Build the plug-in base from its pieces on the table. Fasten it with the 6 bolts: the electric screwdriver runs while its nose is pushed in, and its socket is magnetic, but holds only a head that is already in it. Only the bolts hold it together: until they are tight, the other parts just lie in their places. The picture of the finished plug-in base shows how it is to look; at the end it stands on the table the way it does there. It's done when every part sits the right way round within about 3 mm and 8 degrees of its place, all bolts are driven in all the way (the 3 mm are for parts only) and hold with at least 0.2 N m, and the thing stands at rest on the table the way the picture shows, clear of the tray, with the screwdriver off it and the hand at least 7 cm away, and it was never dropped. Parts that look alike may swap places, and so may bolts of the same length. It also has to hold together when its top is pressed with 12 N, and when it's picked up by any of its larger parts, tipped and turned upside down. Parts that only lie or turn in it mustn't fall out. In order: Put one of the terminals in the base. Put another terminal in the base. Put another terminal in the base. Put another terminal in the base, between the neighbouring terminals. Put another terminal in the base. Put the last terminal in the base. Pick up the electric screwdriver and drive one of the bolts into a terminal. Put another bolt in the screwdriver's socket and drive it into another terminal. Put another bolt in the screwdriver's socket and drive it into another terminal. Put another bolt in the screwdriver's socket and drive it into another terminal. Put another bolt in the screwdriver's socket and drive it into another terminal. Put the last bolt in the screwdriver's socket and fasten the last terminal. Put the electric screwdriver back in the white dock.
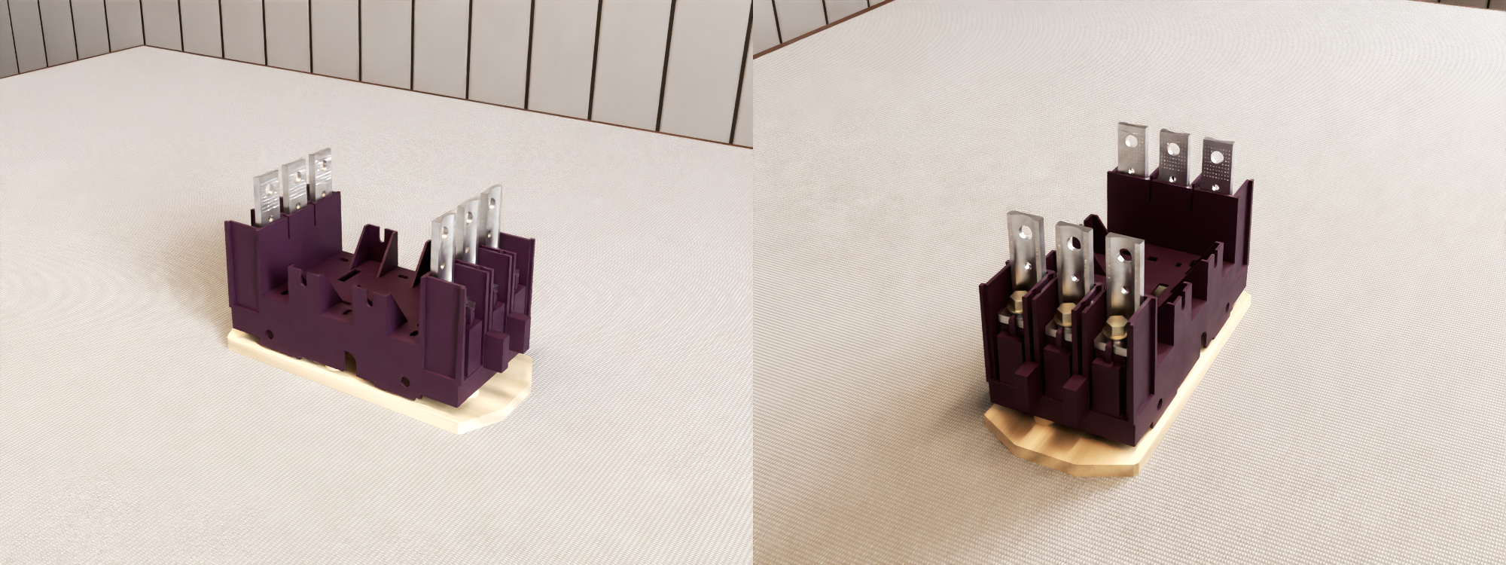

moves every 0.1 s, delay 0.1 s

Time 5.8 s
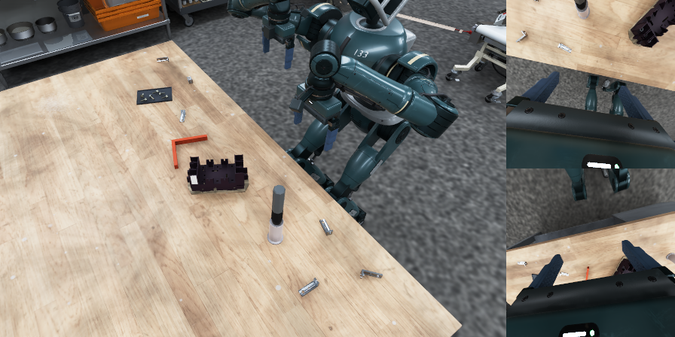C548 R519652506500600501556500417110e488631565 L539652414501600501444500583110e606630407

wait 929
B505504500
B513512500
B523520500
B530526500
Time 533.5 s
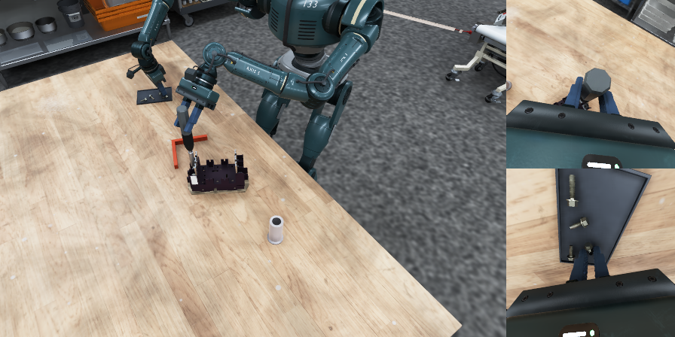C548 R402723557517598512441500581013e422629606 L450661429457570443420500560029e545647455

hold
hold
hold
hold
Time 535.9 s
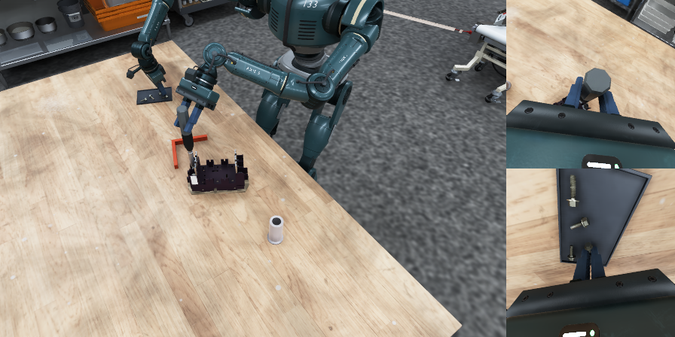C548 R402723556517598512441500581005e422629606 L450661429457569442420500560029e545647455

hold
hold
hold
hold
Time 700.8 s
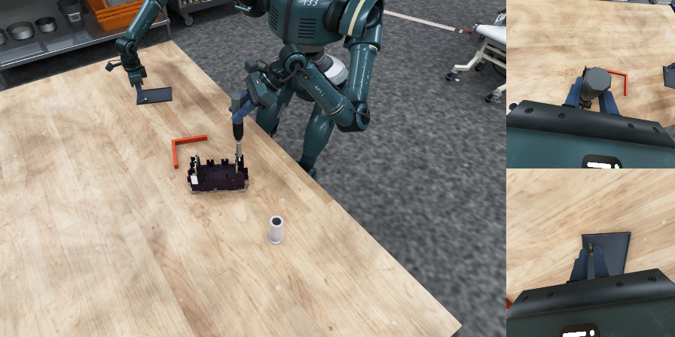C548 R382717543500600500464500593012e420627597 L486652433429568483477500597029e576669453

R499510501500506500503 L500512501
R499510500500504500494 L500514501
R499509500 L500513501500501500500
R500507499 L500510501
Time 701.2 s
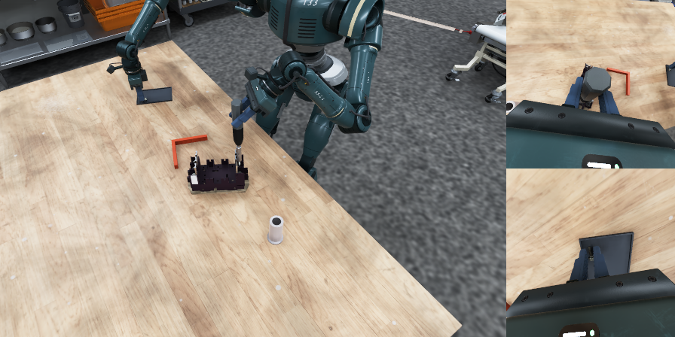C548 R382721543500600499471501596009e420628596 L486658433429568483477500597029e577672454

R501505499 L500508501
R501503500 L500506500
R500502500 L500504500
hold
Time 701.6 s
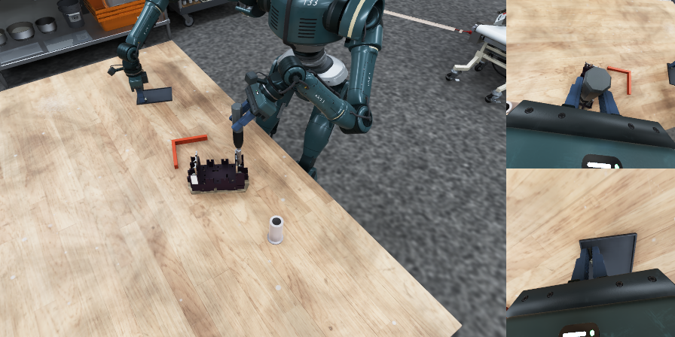C548 R382722543500600499471501596009e420629595 L486660434429568484478500598029e579674455

L500504500
R500502500500501500491
hold
R500502501501500500500
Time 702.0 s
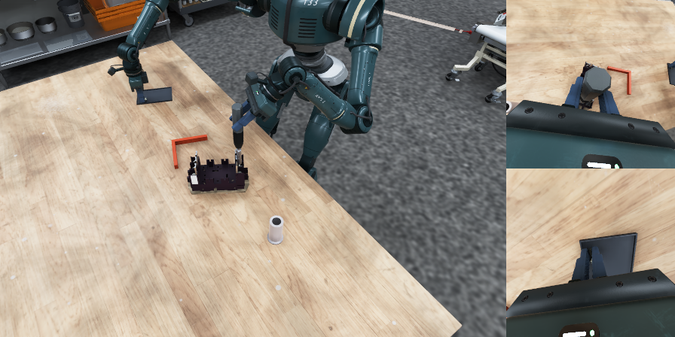C548 R382722543500600499472501596005e420629595 L486661434428568484478500598029e579674456

hold
hold
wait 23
L499504499
hold
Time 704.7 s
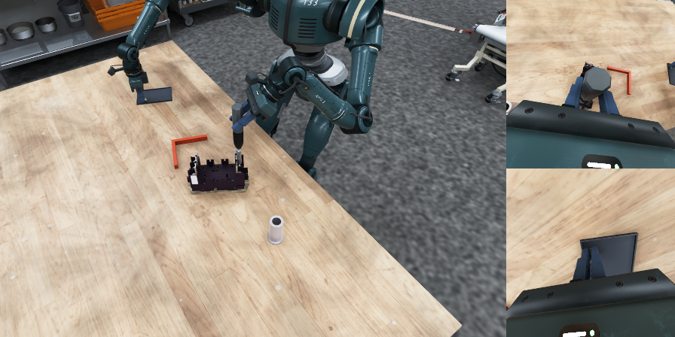C548 R382722543500600499472501596005e420629595 L486661434428568484478500598029e579674456

L499504498
hold
L500504500
L500504501
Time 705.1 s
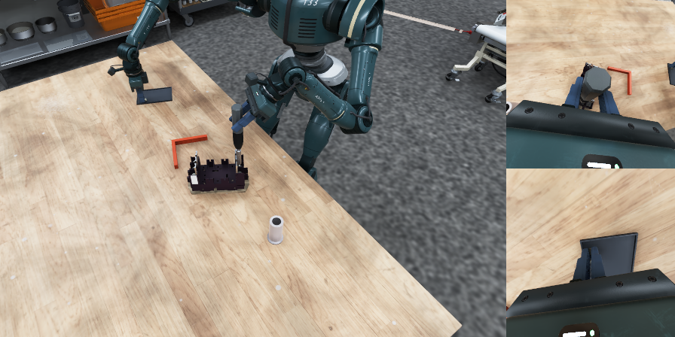C548 R382722543500600499472501596005e420629595 L486661433428568484478500597029e579674455

hold
hold
hold
hold
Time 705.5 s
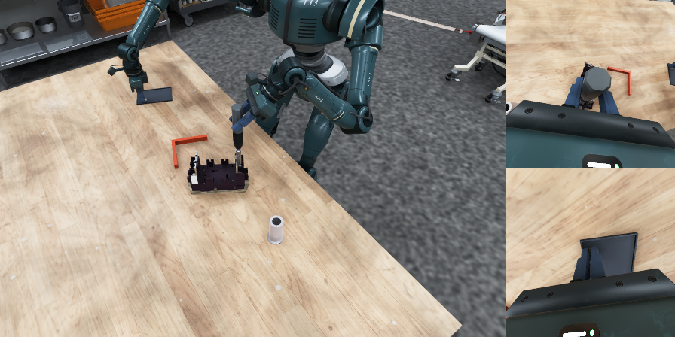C548 R382722543500600499472501596005e420629595 L486661433428568483478500597029e579674456

hold
hold
hold
hold
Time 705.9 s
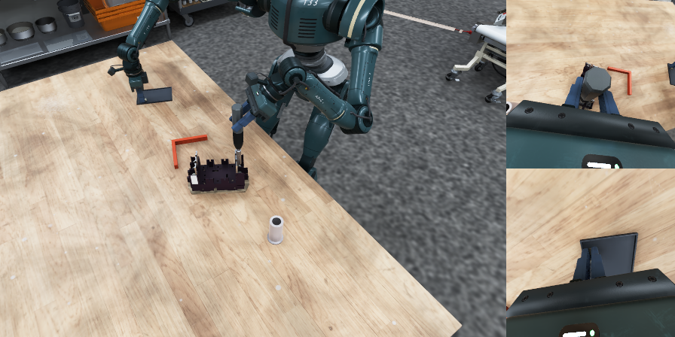C548 R382722543500600499472501596005e420629595 L486661433428567483478500597029e579674456

hold
hold
hold
hold
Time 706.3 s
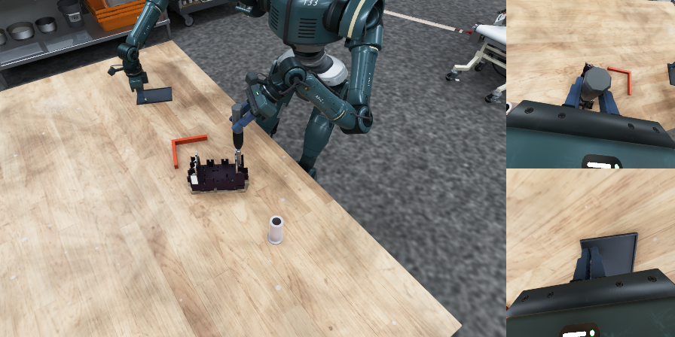C548 R382722543500600499472501596005e420629595 L486661433428567483478500597029e579674456

hold
hold
hold
hold
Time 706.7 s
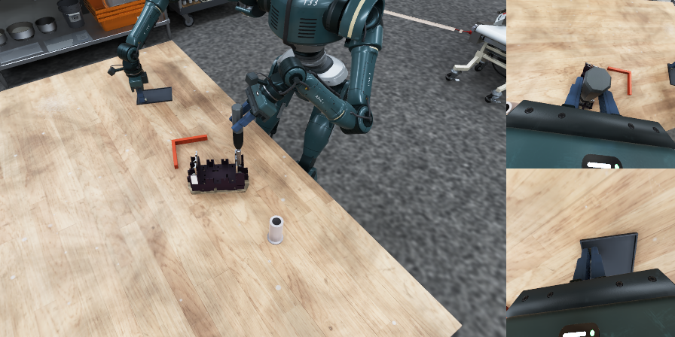C548 R382722543500600499472501596005e420629595 L486661433428567483478500597029e579674456

hold
hold
hold
hold
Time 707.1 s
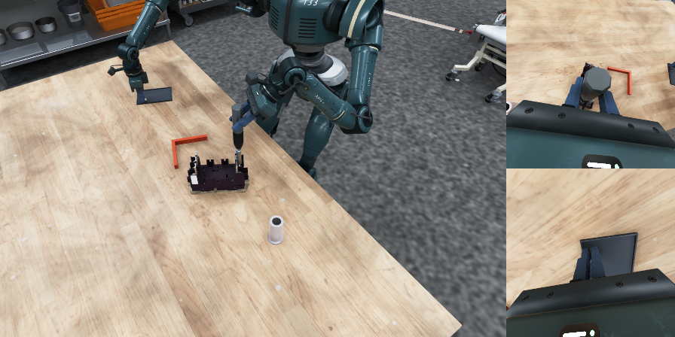C548 R382722543500600499472501596005e420629595 L486661433428568483478500597029e579674456

hold
hold
hold
L500504500
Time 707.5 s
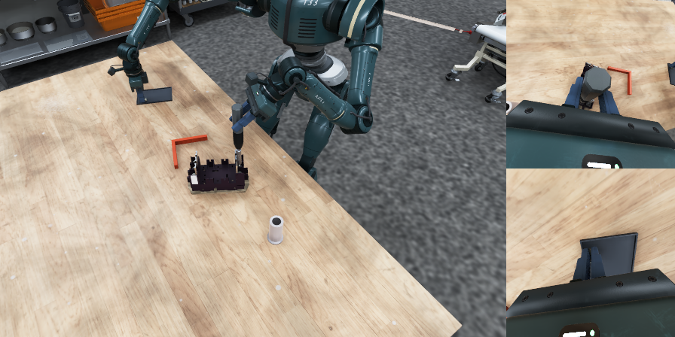C548 R382722543500600499472501596005e420629595 L486661433428568483478500597029e579674455

hold
L501505501
hold
hold
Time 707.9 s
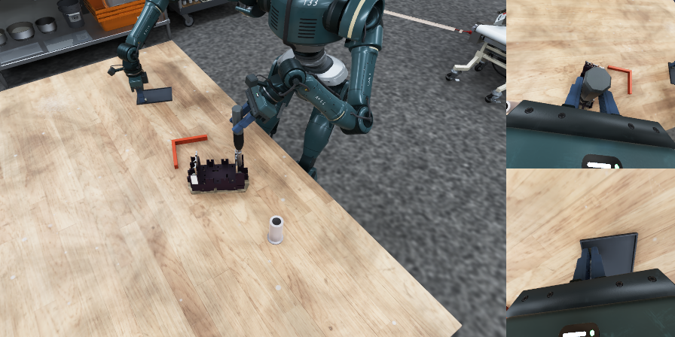C548 R382722543500600499472501596005e420629595 L486662433429568484478500598029e580675456

hold
L500499500
hold
L499499500
hold
L500499500
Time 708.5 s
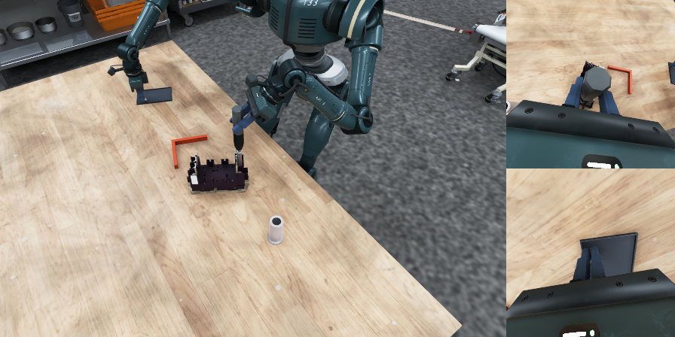C548 R382722543500600499472501596005e420629595 L486662433429568484478500598029e580675456

hold
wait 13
L500502500
L500504500
L500506500
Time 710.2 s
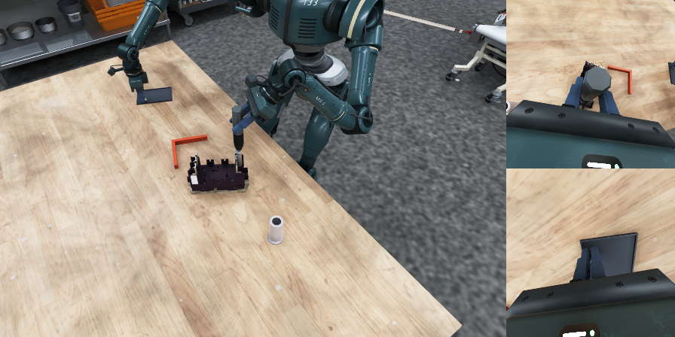C548 R382722543500600499472501596005e420629595 L486663433429568484478500598029e580675456

L500506500
L500507501
L500508500
hold
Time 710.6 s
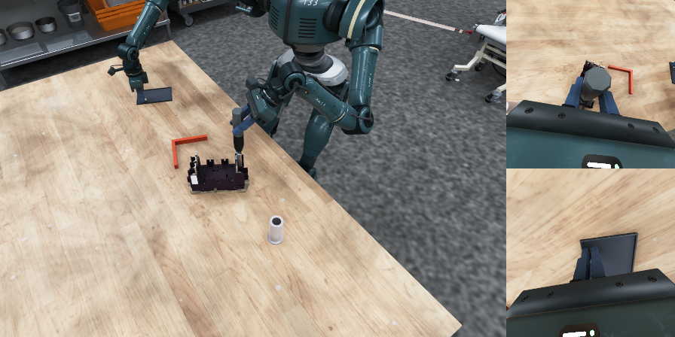C548 R382722543500600499472501596005e420629595 L486664433428568484478500597029e581676457

L499506500
L499507500
hold
hold
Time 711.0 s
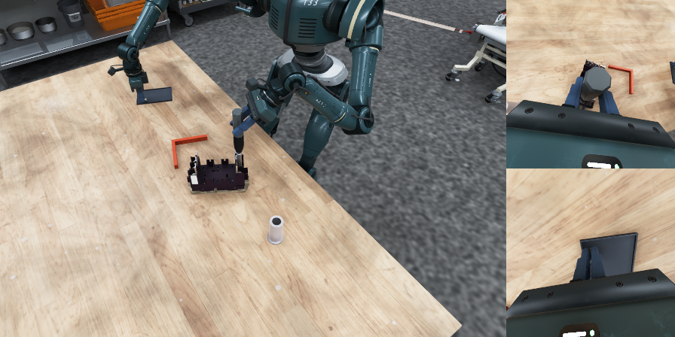C548 R382722543500600499472501596005e420629595 L486665433428568483478500597029e581676457

L500507500
hold
L499507500
hold
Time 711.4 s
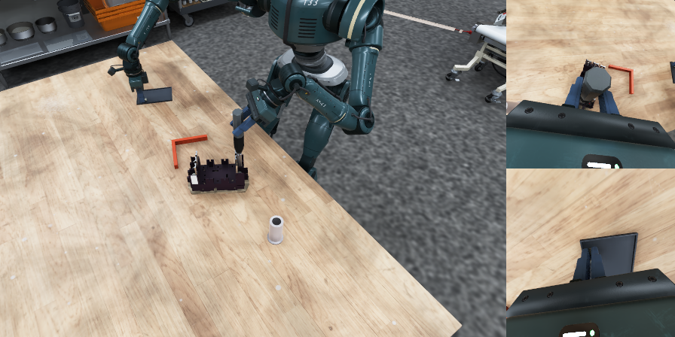C548 R382722543500600499472501596005e420629595 L486665433428567483478500598029e581676457

L499507500500500499500
hold
hold
L499507499
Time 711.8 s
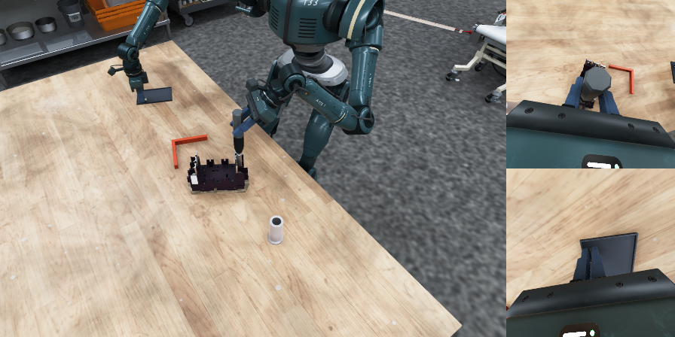C548 R382722543500600499472501596005e420629595 L486666433428568483478500597029e581676457

hold
L500507500
L500507500
hold
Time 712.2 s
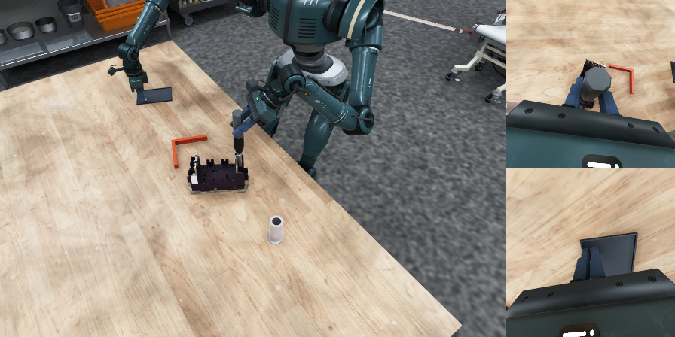C548 R382722543500600499472501596005e420629595 L486666433428568483478500597029e581677457

L499507499
L499508499
hold
hold
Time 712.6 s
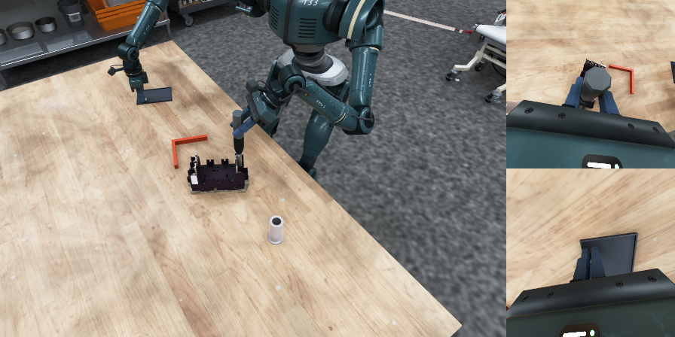C548 R382722543500600499472501596005e420629595 L486666433428568483478500597029e582677457

hold
hold
hold
hold
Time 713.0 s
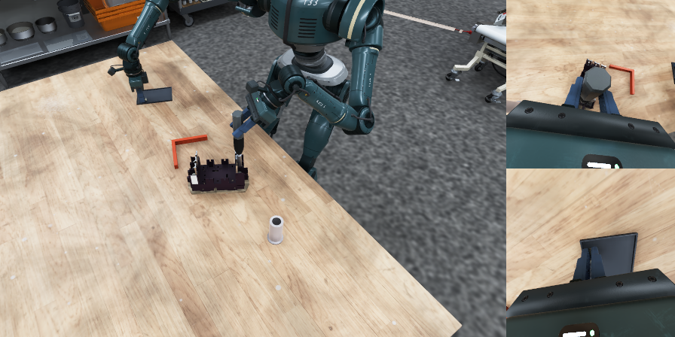C548 R382722543500600499472501596005e420629595 L486667433428568483477500597029e582677458

hold
Le512492489
hold
hold
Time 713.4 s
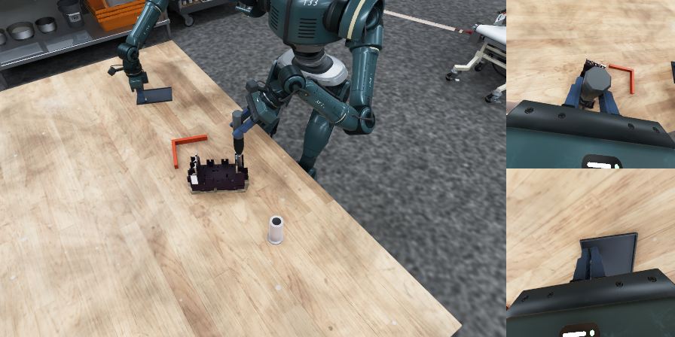C548 R382722543500600499472501596005e420629595 L486667433428568483478500597029e583675456

hold
hold
hold
hold
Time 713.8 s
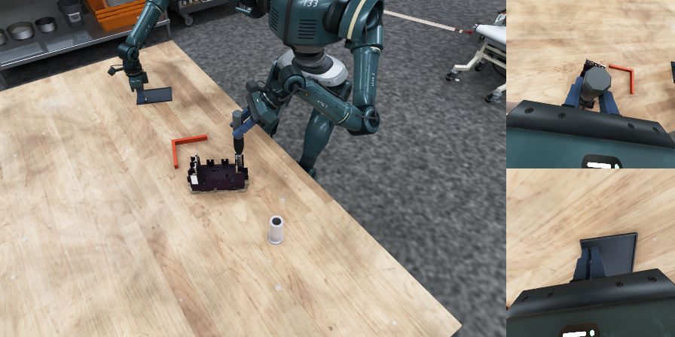C548 R382722543500600499472501596005e420630596 L486667433428567483478500597029e584674454

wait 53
R499500501 L500505500
R499498501 L500503500
R502494499499501499500 L500499500
R506489494498502497500 L500493500
R513486487496505494500 L500487500
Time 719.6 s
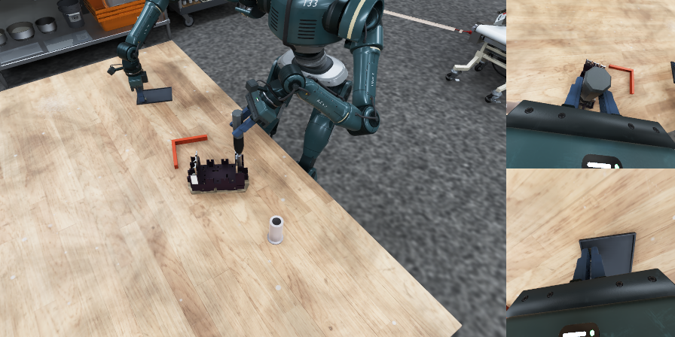C548 R382721543500600499472501596005e420629596 L486666433428568483478500597029e584674454

R521485480494508490500 L501479500
R529487474492510486500 L501476501
R535490467491512483500 L500477501
R539491463491513482500 L498475502
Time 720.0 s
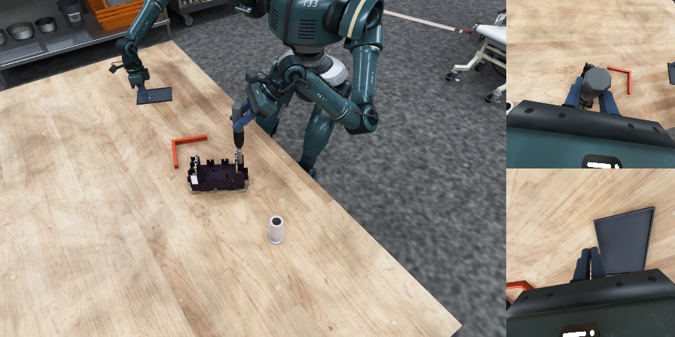C548 R391715535514599490484512598005e420629597 L486659433429568483478500597029e581670452

R541491462491512482500e499502491 L497471505
R541490461492512481500 L492468510e480483494
R540491461493512481500e498505487 L487469516
R540491460494511481500 L481473522
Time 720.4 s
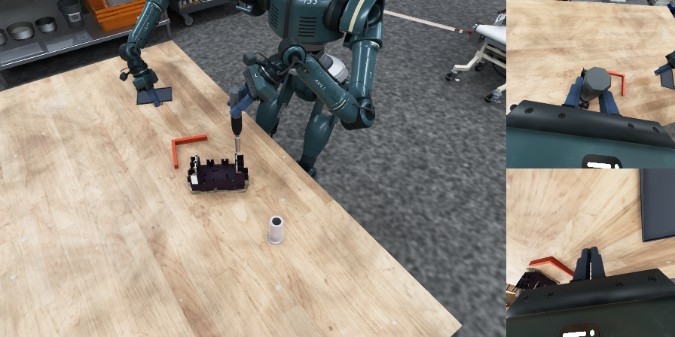C548 R408711519536590474507526596005e420630593 L484647435429568483478500597029e576663449

R538487459494510481500 L477472527
R539488461495509480500 L474479532
R539488462495509480500 L472484533
R538488462496509479500 L471491533
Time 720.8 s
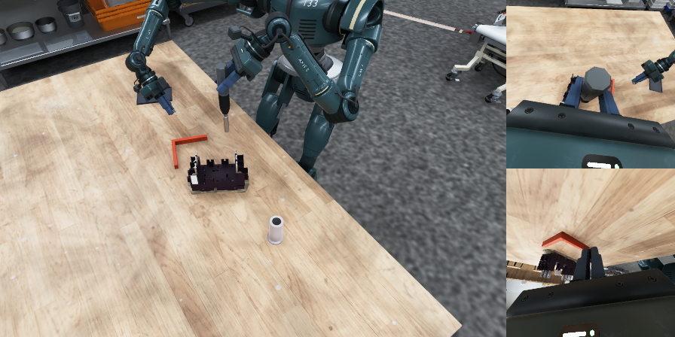C548 R425707502555574460530527592005e419634587 L475636447429568484478500598029e562656449

R538488461496508479500 L471497533501500500500
R538488461496507479500 L472505531
R539489463497507478500e504516478 L476513529
R536489466498506479500 L482519523
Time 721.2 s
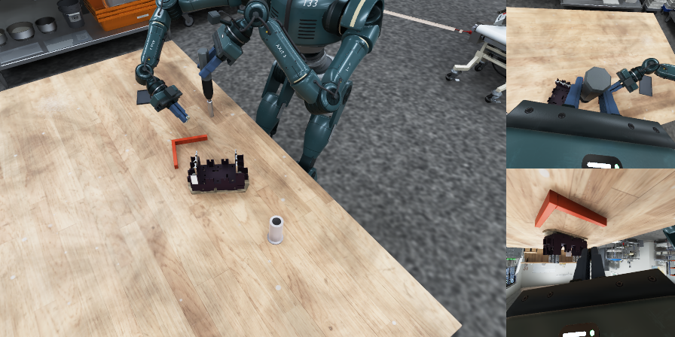C548 R442701485569552450548519586005e420640578 L462635460429569484478500597029e549652454

R531489470498505480500 L487522516
R524490476498504483500 L492520509
R518493481499503487500 L496515505500500500500
R511495488499502491500 L499509503
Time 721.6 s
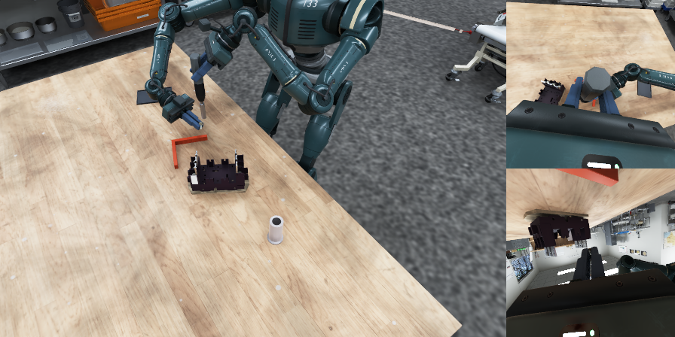C548 R456697472577529443558506581005e423648570 L455644468429569484478499597029e546657458

R506497494499501494500 L500505501
R502499498500500497500 L500502500
hold
hold
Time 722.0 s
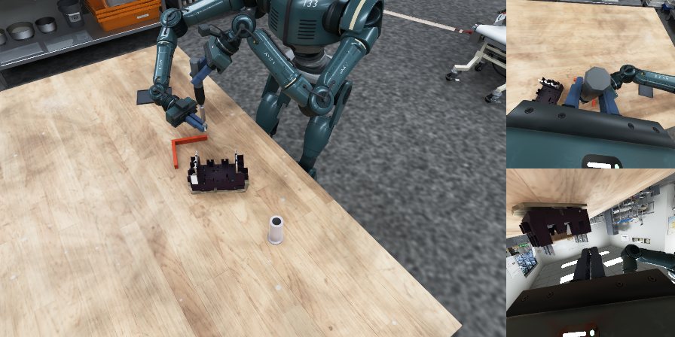C548 R459695469579520442560500580005e424651567 L455647468429569484478500597029e547659459

hold
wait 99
L501500500
L501502500
L501504499
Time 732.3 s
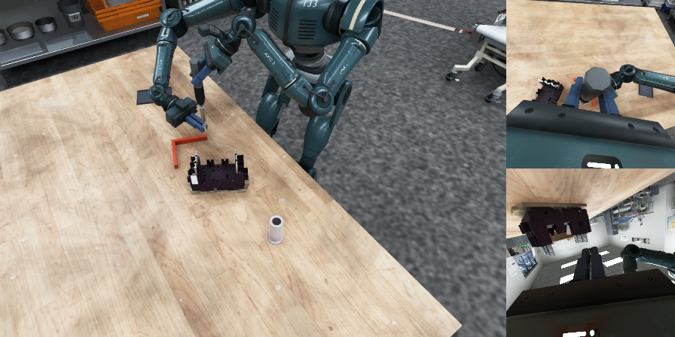C548 R459695469579521442559500580005e424651567 L455647468429569484478500597029e547659459

L501505498
L501506498
L501506500
L501505501
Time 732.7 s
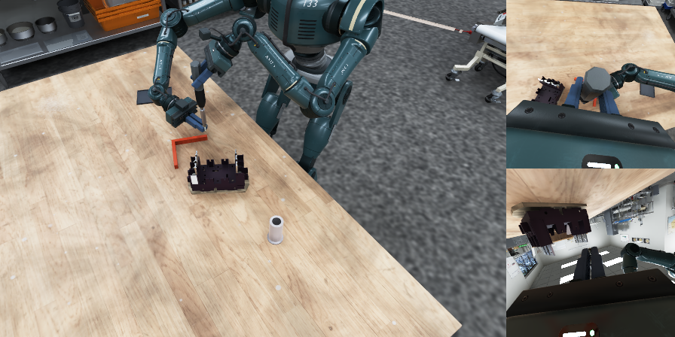C548 R459695469579521442559500580005e424651567 L455650468429569484477500597029e548661459

L500504500
L500505500
L500506500
L501506500
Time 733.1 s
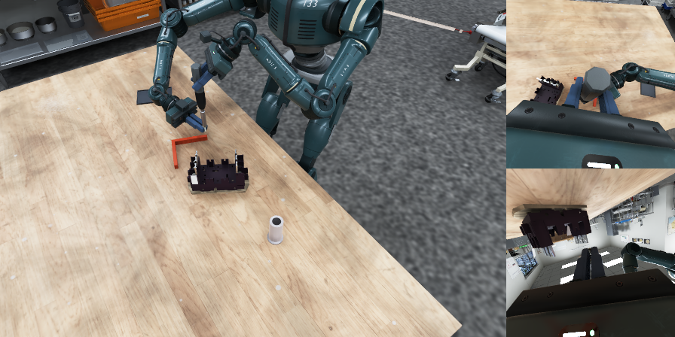C548 R459696469579521442559500580005e424651567 L455651468429569484478499597029e549662459

R501496500
L500505500
hold
hold
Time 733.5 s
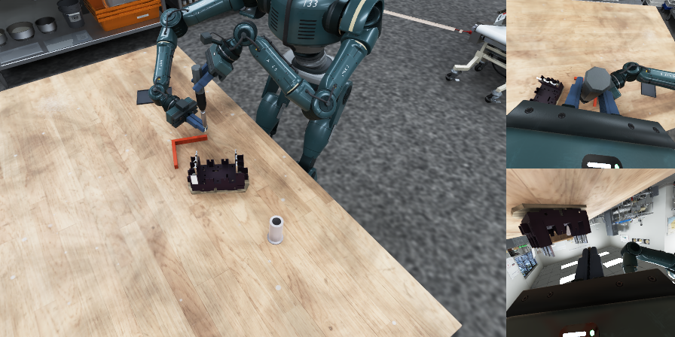C548 R459696469579521442559500580003e424651567 L455652468429568484477499597029e550663459

hold
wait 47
L500502501
L499502501
hold
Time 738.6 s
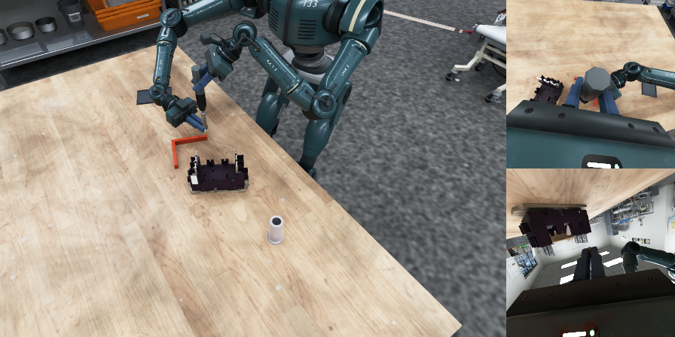C548 R459696469579521442559500580005e424651567 L455652468429569484477499597029e550663459

L498503501
hold
hold
hold
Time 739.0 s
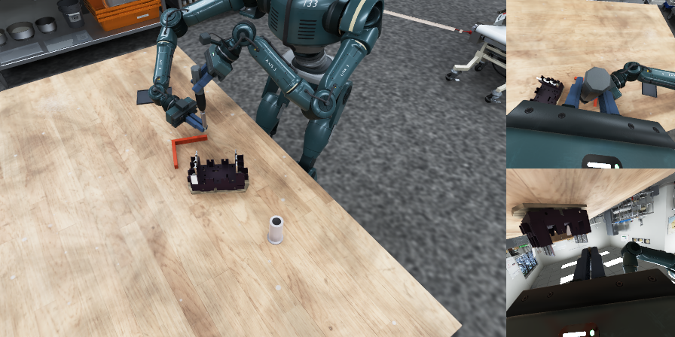C548 R459696469579521442560500580005e424651567 L455653468430569484477500597029e549662459

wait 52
L498503501
hold
hold
hold
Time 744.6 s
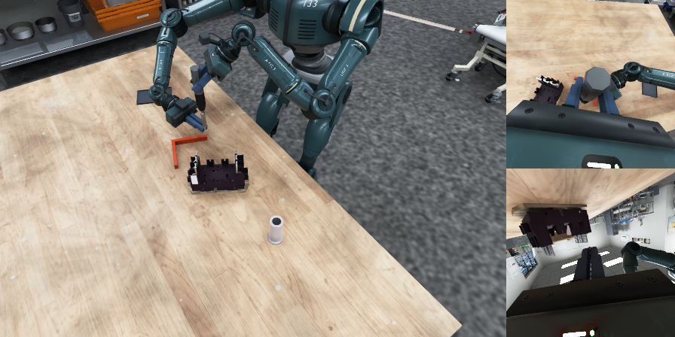C548 R459696469579521442560500580004e424651567 L455653468430569484477500597029e549662459

hold
hold
hold
hold
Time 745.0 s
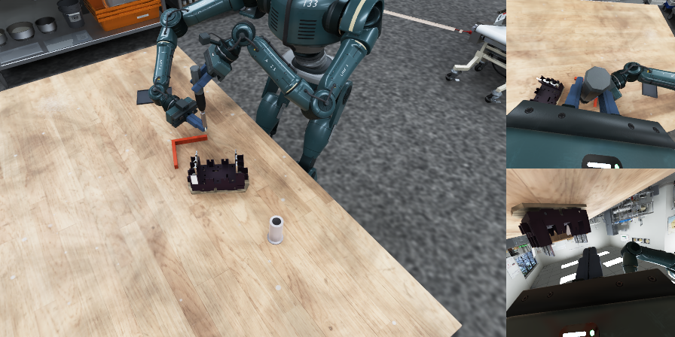C548 R459696469579521442559500580000e424651567 L455653468429569483477500597029e549662459

hold
hold
hold
hold
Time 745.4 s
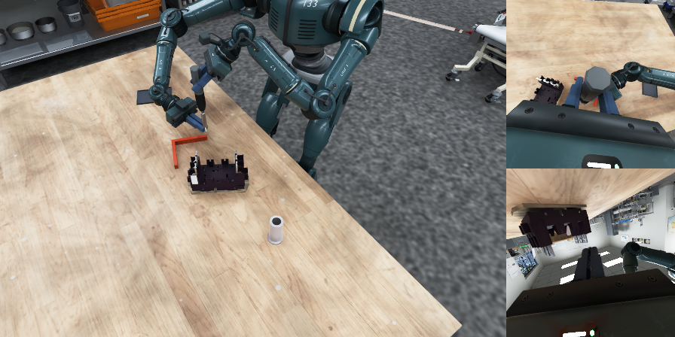C548 R459696469579521442559500580004e424651567 L455653468429569484477500597029e549662459

hold
hold
hold
hold
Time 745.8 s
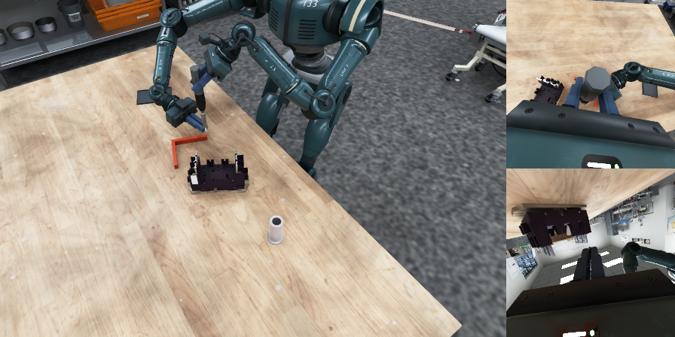C548 R459696469579521442559500580004e424651567 L455653468429569483477500597029e549662459

hold
hold
hold
hold
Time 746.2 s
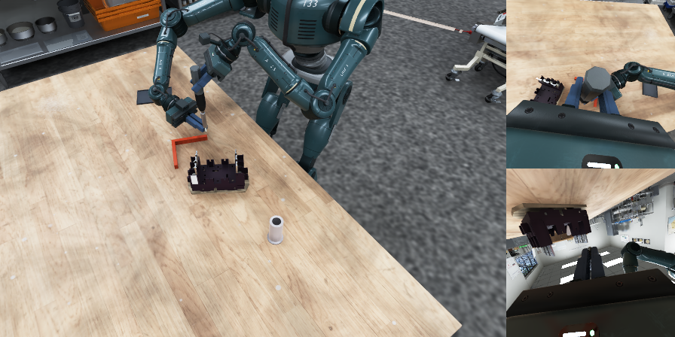C548 R459696469579521442559500580004e424651567 L455653468429569483477500597029e549662459

hold
hold
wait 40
R500499500499500500518
hold
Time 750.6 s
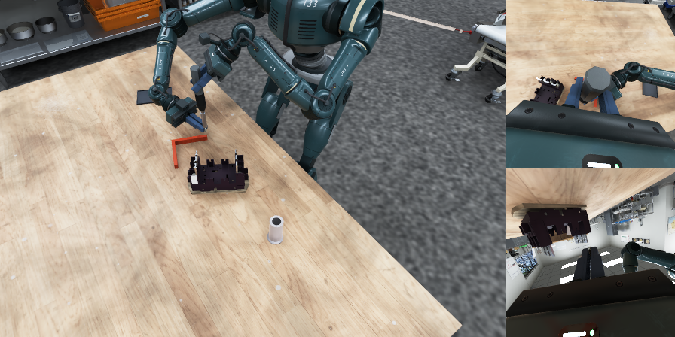C548 R459696469579521442559500580004e424651567 L455653468429569483477500597029e549662459

hold
L500503502
hold
hold
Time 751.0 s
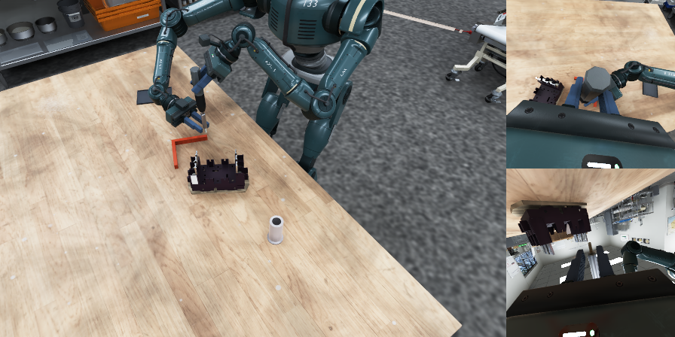C548 R459695469579521442559501580022e424651567 L454654468429569484477500597029e549663459

hold
hold
hold
hold
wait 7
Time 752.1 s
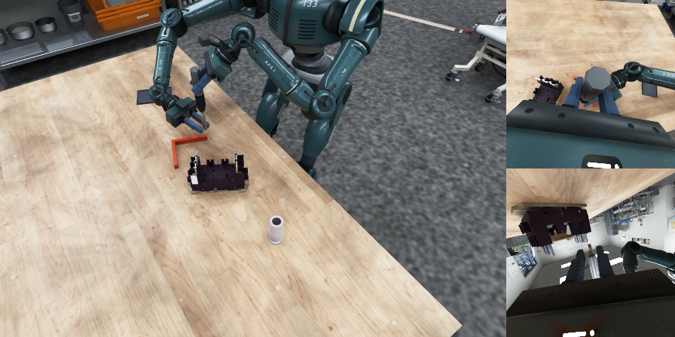C548 R459695469579521442559500580022e424651567 L454654468429569484477500597029e549663459

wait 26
R498500501 L500497500
R496499503 L500495500
R491496507 L501492501
R488492513 L502490500
R484487520 L505488496
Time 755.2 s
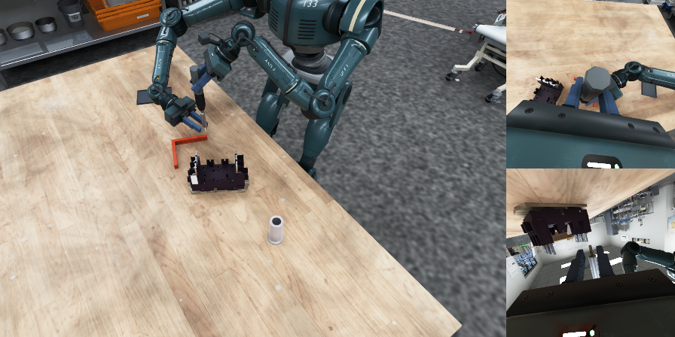C548 R457695470579521442559500580022e424650569 L454652468429569484477499597029e549662459

R481483526 L508488492
R480478531 L514489486
R479476535 L519491483
R479475536 L524493479
